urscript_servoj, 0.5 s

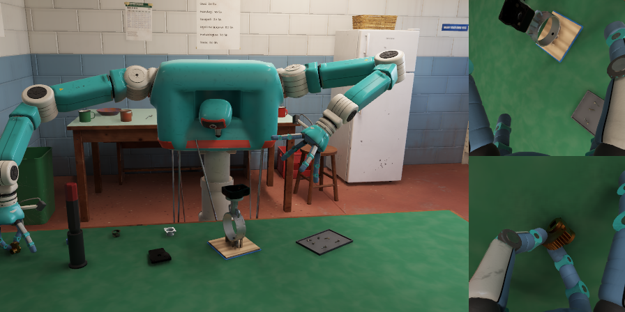R joints 39 77 -68 70 95 -58 27, 401 -597 20, -1 1 -100, 88 -47 -1, 5, tips 0 -9 123, 83 0 118, 0 10 123, -83 0 118. L joints 78 89 -91 130 -62 28 -137, 368 207 243, 16 -68 -71, -99 -16 -6, 126, tips 0 73 123, 96 0 108, 0 -73 123, -94 0 110. Torso joints 476. Base. Camera 1522 -62 587, -96 8 -27, 8 100 1
servoj([0.6788, 1.3467, -1.1862, 1.2213, 1.6519, -1.0137, 0.4728]) # right
rq_move(245) # right
set_thumb([0.000, -0.009, 0.123]) # right
set_index([0.083, 0.000, 0.118]) # right
set_middle([0.000, 0.010, 0.123]) # right
set_ring([-0.083, 0.000, 0.118]) # right
servoj([1.3578, 1.5578, -1.5913, 2.2766, -1.0811, 0.4926, -2.3969]) # left
rq_move(0) # left
set_thumb([0.000, 0.073, 0.123]) # left
set_index([0.096, 0.000, 0.108]) # left
set_middle([0.000, -0.073, 0.123]) # left
set_ring([-0.094, 0.000, 0.110]) # left
set_torso([0.476])
set_base([0.000, 0.000, 0.0000])

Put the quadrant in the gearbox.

servoj([0.7208, 1.3624, -1.1786, 1.2737, 1.6326, -1.0596, 0.5292]) # right
rq_move(255) # right
set_thumb([0.000, -0.004, 0.121]) # right
set_index([0.082, 0.000, 0.118]) # right
set_middle([0.000, 0.004, 0.120]) # right
servoj([1.3572, 1.5580, -1.5911, 2.2764, -1.0804, 0.4924, -2.3979]) # left
rq_move(1) # left
set_index([0.096, 0.000, 0.109]) # left
set_ring([-0.097, 0.000, 0.108]) # left
